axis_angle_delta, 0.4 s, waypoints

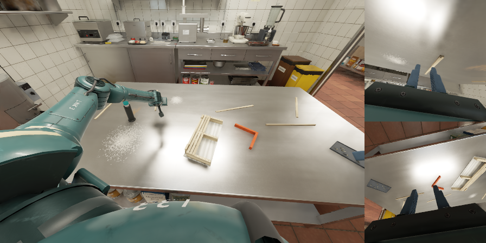R 446 -296 280, 38 18 -91, -43 90 0, 40. L 669 491 54, 62 39 -68, -53 85 0, 26. Base. Head 26 42. Camera 104 37 533, 66 33 -67, 44 -90 0

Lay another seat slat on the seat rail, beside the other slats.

right position: 0.0 0.0 0.0
left position: -0.4 4.2 -2.3; rotation: -0.65 -0.35 0.68 0.7
head: -0.1 0.0
